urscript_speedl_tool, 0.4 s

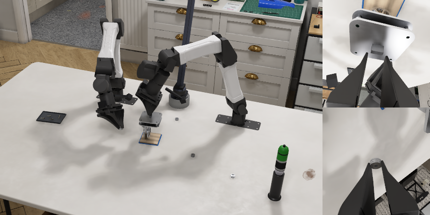R -153 1068 1564, 26 79 -55, 82 -48 -31, 16. L -28 1010 1588, -45 89 9, -18 1 -98, 26. Camera 1150, 1 53 85, 100 -2 0

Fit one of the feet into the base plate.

speedl(in_tool([0.009, 0.183, -0.103, -0.85, 0.08, 0.80]), a=5) # right
rq_move(210) # right
speedl(in_tool([-0.012, -0.012, -0.019, -0.22, -0.81, -0.47]), a=5) # left
rq_move(167) # left
